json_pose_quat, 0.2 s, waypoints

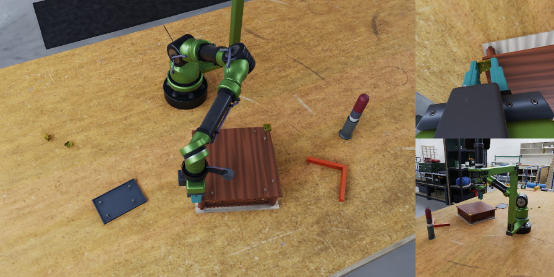R 476 -158 122, 0 0 -100, -94 35 0, 23. Camera 943 -341 1097, -53 24 -81, 41 91 1
{"arm": {"position": [0.476, -0.158, 0.122], "rotation": [0.000, 0.570, -0.822, 0.000], "gripper": 0.023}}

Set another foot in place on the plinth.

{"arm": {"position": [0.476, -0.158, 0.117], "rotation": [0.003, 0.568, -0.823, -0.002], "gripper": 0.000}}
